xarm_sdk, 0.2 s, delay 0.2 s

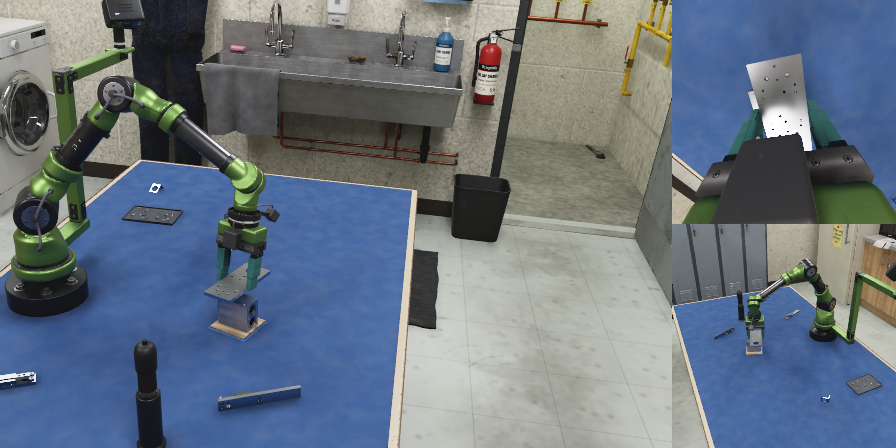R 435 5 106, -6 -16 -98, -94 34 0, 64. Camera 770 -1210 832, -10 90 -42, 99 14 6
arm.set_servo_cartesian([434.7, 5.2, 105.8, 179.8, -10.1, -109.9])
arm.set_gripper_position(581)

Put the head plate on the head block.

arm.set_servo_cartesian([447.7, 0.2, 91.9, 180.1, -10.1, -109.9])
arm.set_gripper_position(491)
